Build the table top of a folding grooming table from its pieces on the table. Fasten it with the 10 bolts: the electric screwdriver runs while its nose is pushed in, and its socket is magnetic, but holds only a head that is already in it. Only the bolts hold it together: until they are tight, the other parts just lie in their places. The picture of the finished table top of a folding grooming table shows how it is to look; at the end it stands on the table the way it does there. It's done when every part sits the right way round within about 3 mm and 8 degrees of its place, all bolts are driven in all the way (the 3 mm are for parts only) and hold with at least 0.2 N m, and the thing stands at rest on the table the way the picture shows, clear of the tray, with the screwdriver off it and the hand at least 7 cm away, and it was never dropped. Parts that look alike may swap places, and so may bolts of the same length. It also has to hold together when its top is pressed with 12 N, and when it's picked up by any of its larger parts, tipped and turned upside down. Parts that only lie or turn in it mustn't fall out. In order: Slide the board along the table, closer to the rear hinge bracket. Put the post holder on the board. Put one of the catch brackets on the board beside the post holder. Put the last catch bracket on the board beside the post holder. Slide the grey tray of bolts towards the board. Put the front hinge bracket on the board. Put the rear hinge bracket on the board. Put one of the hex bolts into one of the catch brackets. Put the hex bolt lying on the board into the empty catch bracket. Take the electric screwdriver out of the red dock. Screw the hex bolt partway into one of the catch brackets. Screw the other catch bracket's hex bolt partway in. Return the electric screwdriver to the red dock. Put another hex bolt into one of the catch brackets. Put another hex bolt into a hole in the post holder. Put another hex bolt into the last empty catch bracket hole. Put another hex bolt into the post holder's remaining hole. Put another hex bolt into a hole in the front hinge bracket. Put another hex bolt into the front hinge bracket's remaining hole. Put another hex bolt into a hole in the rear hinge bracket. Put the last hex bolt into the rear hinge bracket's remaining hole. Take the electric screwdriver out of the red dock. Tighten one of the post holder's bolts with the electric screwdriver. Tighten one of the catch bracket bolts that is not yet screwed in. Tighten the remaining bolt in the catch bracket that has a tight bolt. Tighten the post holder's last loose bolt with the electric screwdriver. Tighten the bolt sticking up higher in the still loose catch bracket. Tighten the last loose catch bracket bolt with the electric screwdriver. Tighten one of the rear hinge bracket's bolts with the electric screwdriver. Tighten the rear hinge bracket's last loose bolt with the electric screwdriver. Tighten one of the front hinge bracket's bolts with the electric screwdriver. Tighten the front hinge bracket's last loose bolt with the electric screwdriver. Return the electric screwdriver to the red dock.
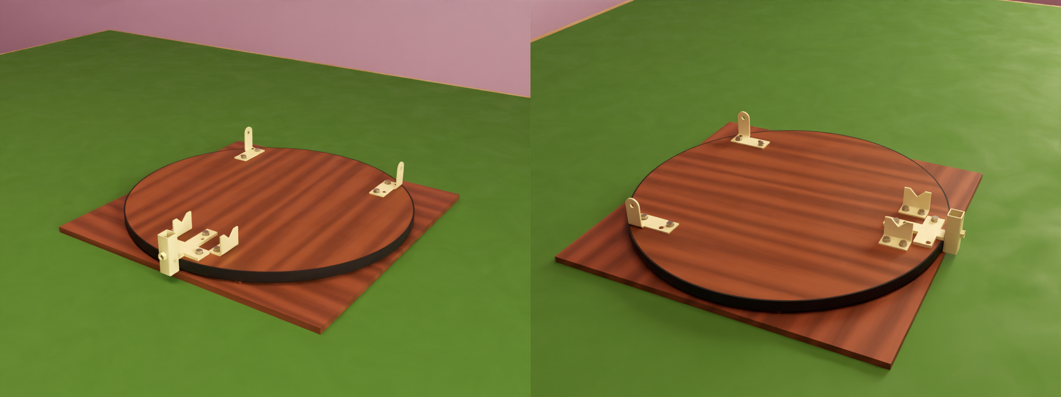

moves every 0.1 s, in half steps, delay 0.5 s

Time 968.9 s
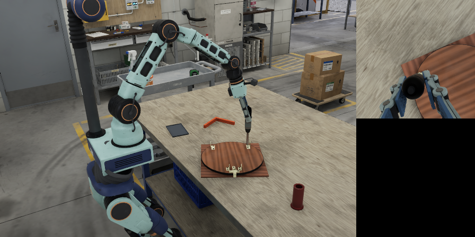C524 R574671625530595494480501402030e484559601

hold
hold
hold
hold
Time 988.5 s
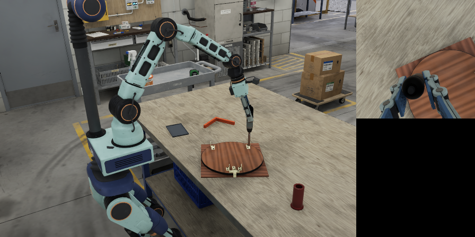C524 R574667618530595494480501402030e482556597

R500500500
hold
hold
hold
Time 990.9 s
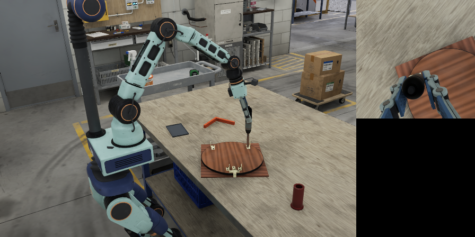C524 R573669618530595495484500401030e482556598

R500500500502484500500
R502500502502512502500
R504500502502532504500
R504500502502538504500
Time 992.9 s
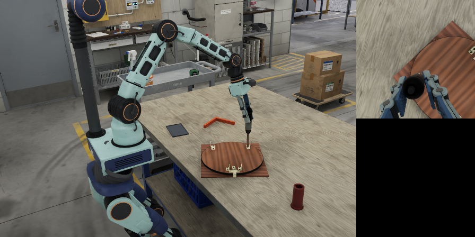C524 R573670619526595484449500414030e482560606

R500500502502488500500
R500500502
hold
hold
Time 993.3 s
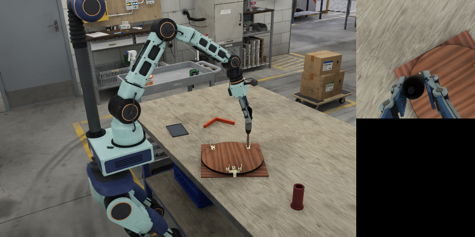C524 R573670618529595492472500404030e482557601

hold
hold
hold
hold
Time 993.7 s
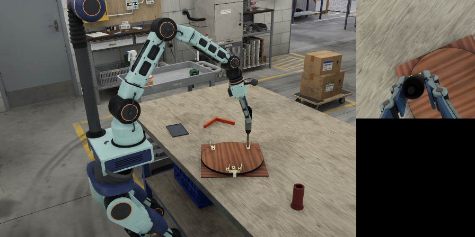C524 R573670618530595494479500402030e482556599

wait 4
R500500500
R500500498
R500500496
R502500496
R502500496
hold
R500500496
hold
hold
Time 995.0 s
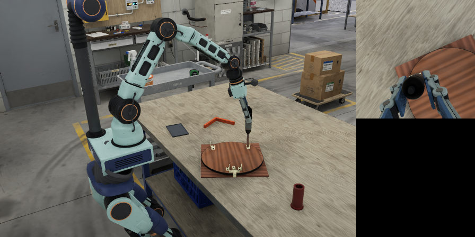C524 R573670618530595494480501402030e482556598

hold
hold
hold
hold
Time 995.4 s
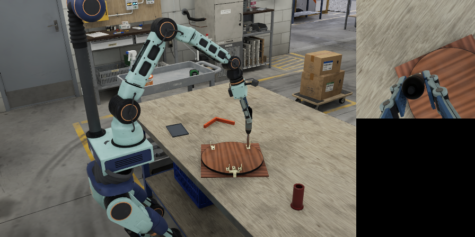C524 R574670618530595495480501402030e482556597

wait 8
R500498502
R500500502
R500502502
R498504500
R498506500
R498508500
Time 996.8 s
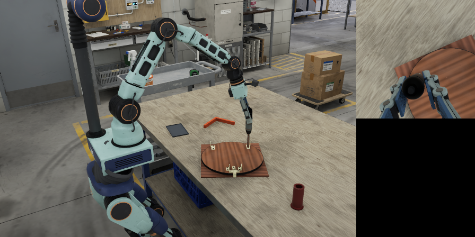C524 R574670617530595495479501402030e482556598

R500510500
R500510500
R500512500
R498514500
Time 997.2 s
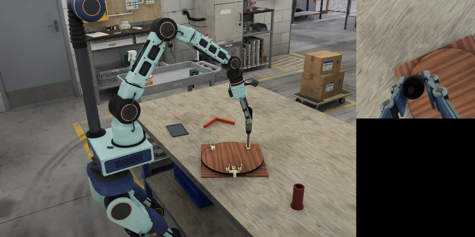C524 R574670618530595495479501402030e482556598

R498514500
hold
R500514500
hold
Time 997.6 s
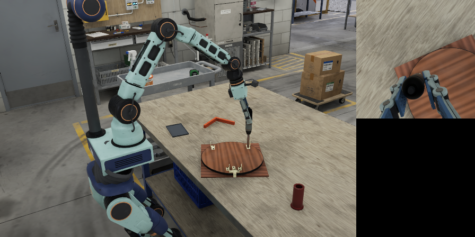C524 R574670618530595495480501402030e482556598

hold
hold
hold
hold
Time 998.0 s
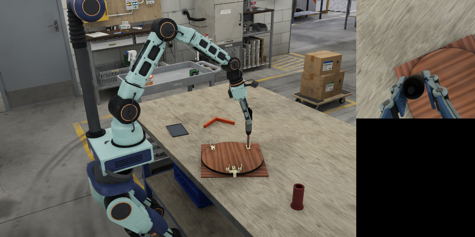C524 R574671618530595495480501402030e482556598

hold
hold
hold
hold
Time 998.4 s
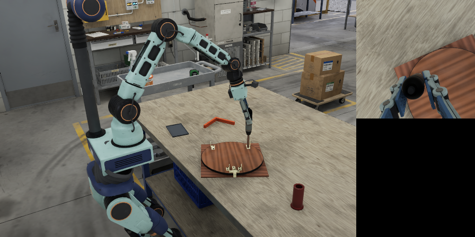C524 R574671618530595495480501402030e483557598

hold
hold
hold
hold
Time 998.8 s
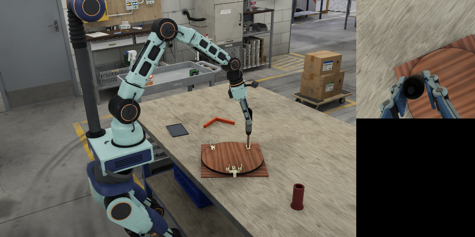C524 R574671618530595495480501402030e483557598

hold
hold
hold
hold
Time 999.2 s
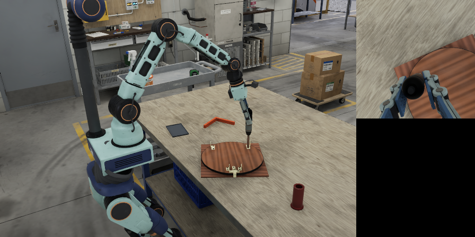C524 R574671618530595495480501402030e483557598

hold
hold
hold
hold
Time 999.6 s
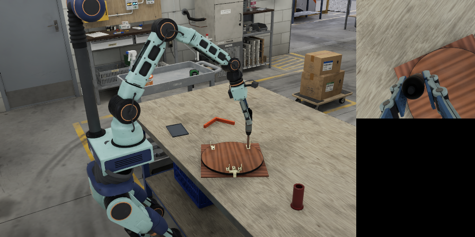C524 R574671618530595495480501402030e483557598

hold
hold
hold
hold
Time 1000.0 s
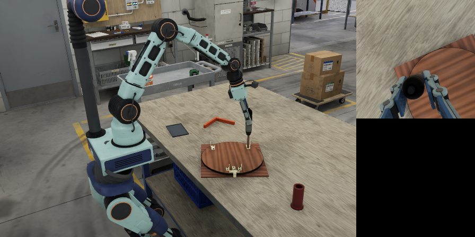C524 R574672618530595495480501402030e483557598

hold
hold
hold
hold
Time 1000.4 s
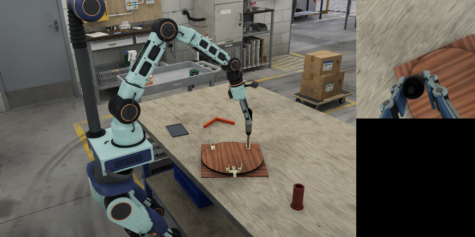C524 R574672618530595495480501402030e483557598

hold
hold
hold
hold
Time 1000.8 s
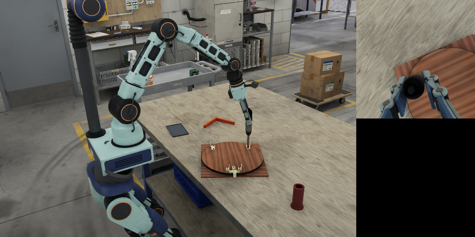C524 R574672618530595495480501402030e483557598

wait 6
R500506500
R500502500
R500498500
R500498500
R498496500
R498494500
R500492500
R500490502
R500488502
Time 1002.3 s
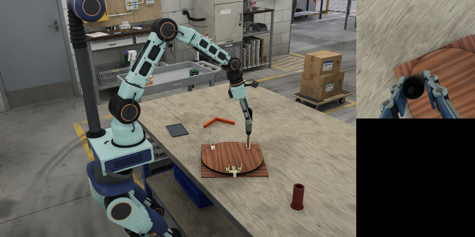C524 R574671618530595495480501402030e482556598

R500488500
hold
hold
hold
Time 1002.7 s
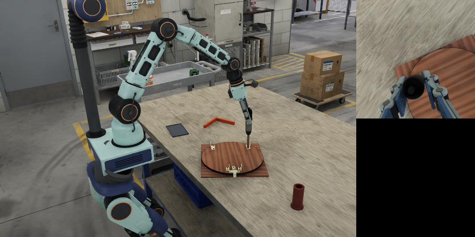C524 R574671618530595495480501402030e482556598

R498500500
hold
hold
hold
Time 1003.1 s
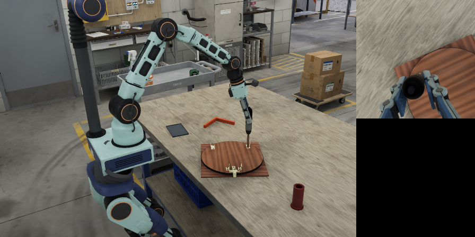C524 R574670618530595495480501402030e482556598

hold
hold
hold
hold
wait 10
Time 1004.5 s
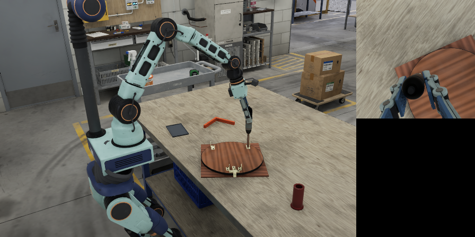C524 R574669618530595495479501402030e482556598

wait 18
R500490500
R500478500
R500468500
R498464500
R500470500
R500484500
hold
hold
hold
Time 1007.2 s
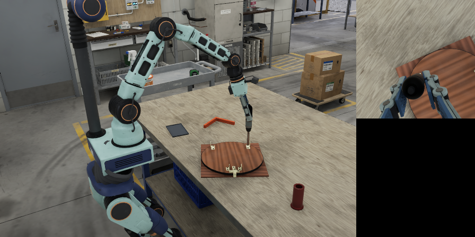C524 R574666618530595495479501402030e481555597

hold
hold
hold
hold
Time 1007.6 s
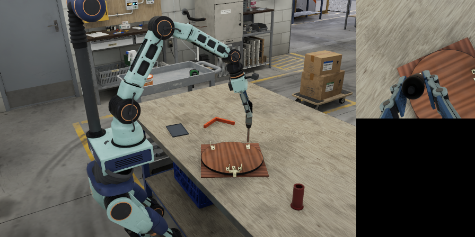C524 R574662618530595495479501402030e479554596

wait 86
R500496500
R500488498
R500476494
R508468468500502500500
R516468441500506500500
R523470417500510500500
R524472407500510500500
R524474403500510500500
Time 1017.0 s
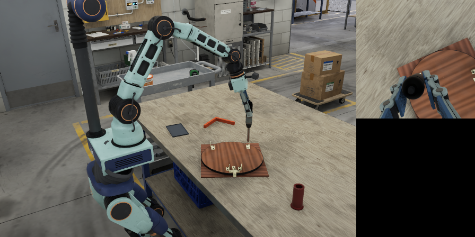C524 R574661618530595495480501402030e479554596

R525476401498512500500
R525478399498512500500
R524482403500510500500
R525484399500512500500
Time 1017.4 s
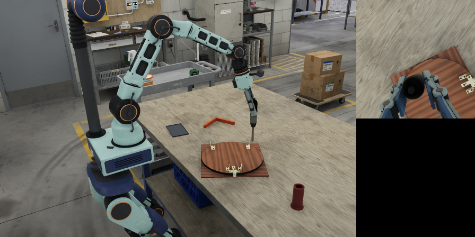C524 R577655604529595493475501403030e478552592

R523488399500512500500
R522490403498510500500
R525492401498510498500
R526494402498512498500
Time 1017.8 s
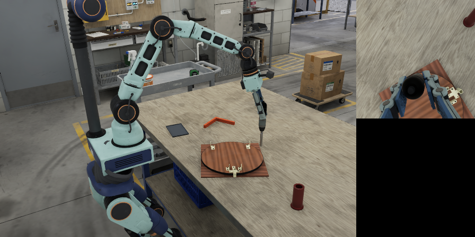C524 R583650583528595491467500406030e480552585

R525494401500512500500
R525496401500510500500
R525500399498510498500
R523502399498512498500
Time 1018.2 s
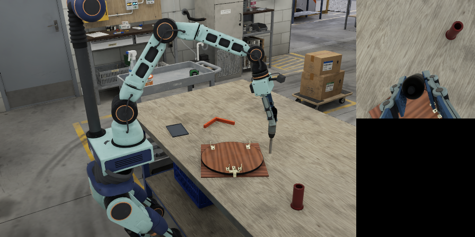C524 R588648561527596488459500409030e485554579

R523504401498512498500
R522504405498510498500
R522504413498510498500
R517502431500508498500
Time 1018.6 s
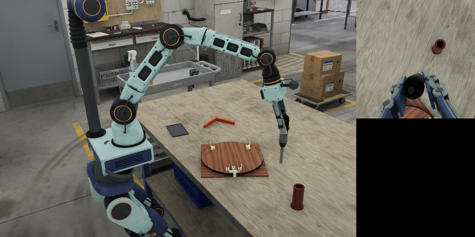C524 R593647540526596487452500412030e492559572

R509502456500504498500
R503498478
R502496494498502500500
R500498500
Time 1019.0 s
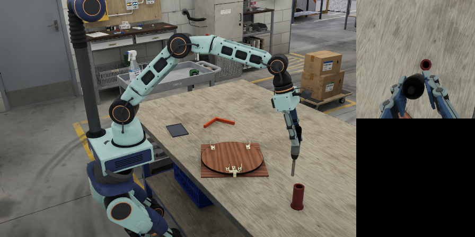C524 R598648519525595483445500417030e499566563

hold
hold
hold
hold
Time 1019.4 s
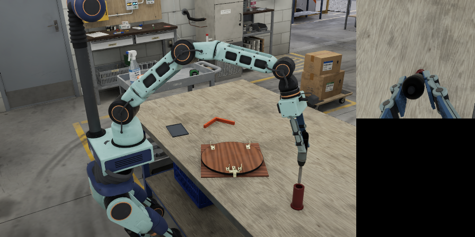C524 R600649510525595483442501418030e503571557

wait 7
R500500500
R500502500
R500508500
R498520502
R498532502
R500544500
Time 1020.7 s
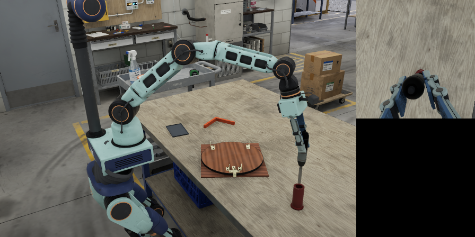C524 R600649510525595482442500419030e503571558

R502548500
R500550500
R498546502
R498542502
